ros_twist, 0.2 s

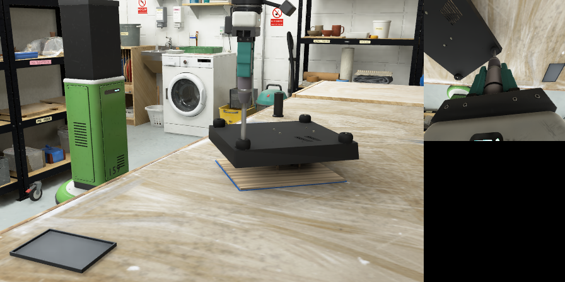R 720 -416 279, -2 0 -100, 26 -97 0, 31. Base. Camera 1099 -1311 375, -44 86 -26, 89 46 0

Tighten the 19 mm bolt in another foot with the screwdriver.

twist: {linear: {x: 0.001, y: -0.003, z: -0.001}, angular: {x: 0.00, y: 0.00, z: 0.00}}
gripper: {position: 0.000}
cmd_vel: {linear: {x: 0.000, y: 0.000}, angular: {z: 0.00}}
